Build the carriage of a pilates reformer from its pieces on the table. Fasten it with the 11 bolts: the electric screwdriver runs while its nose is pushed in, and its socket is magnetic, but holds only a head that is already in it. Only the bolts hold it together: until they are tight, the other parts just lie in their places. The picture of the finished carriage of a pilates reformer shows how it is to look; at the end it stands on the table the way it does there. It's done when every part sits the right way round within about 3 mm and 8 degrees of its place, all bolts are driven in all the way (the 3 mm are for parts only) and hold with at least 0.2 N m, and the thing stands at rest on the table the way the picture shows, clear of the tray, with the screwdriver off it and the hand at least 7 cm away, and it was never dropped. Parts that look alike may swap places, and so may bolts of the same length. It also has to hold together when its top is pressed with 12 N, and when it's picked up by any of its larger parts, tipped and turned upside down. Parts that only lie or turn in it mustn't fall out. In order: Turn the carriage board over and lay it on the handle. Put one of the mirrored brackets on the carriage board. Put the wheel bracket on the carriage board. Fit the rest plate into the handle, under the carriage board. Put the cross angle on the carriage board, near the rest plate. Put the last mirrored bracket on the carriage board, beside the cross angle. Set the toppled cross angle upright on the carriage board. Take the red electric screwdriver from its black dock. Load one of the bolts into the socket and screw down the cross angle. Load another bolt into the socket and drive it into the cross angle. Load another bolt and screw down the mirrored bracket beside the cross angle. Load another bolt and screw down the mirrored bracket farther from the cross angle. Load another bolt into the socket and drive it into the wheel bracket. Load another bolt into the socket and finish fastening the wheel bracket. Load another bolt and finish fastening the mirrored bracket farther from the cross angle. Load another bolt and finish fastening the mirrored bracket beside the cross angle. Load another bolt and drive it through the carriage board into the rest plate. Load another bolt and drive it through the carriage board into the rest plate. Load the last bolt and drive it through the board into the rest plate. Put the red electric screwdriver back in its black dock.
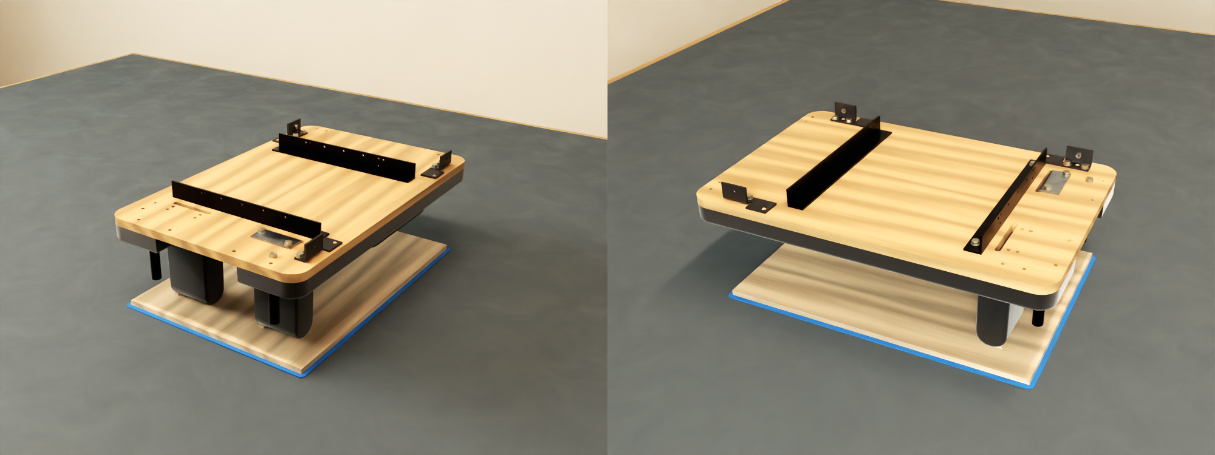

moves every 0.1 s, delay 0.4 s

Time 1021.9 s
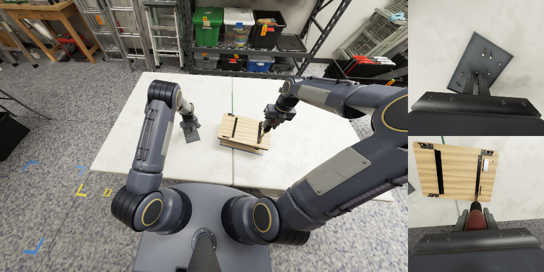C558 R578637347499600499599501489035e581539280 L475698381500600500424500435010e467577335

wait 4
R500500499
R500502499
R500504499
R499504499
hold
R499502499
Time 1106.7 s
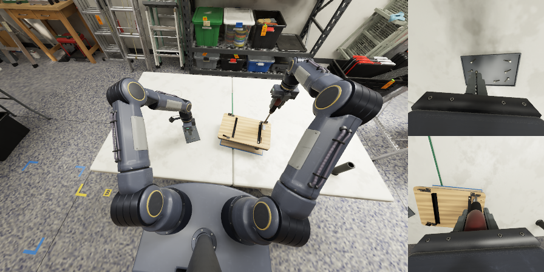C558 R596639382499600499599500490035e581559308 L477690371509599487489514598002e437577335

R500504499 L508490494482468496500
L508489495481469496500
L508490495480470495500
L507490495479470495500
R499504498 L507489495477470495500
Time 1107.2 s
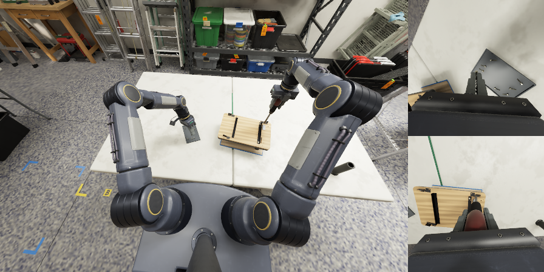C558 R596640382500600499599500490035e581559308 L482685368533590470434544561002e432580336

L508488496476472496500
L508488496475473495500
L508489497475473494500
R500504499 L507489497475474494500
L508488497473476494500
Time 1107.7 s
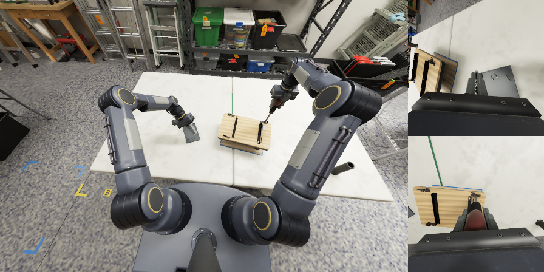C558 R596640382499600499599500490035e581559308 L485680366556574464421561504002e425584335

L509487497472477493500
L512489496472478491500
R500504498 L515491494472478491500
L518495493472480490500
L521498493472482489500
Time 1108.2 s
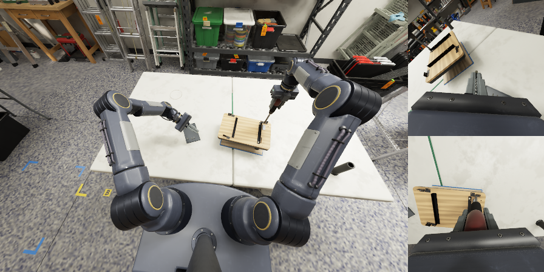C558 R596640382499600499599500490035e582559308 L490674364582548467444551435002e419589334

L519500494476485490500
L516500494480488492500
L510500496489493495500
L504500497496498498500
R500504499
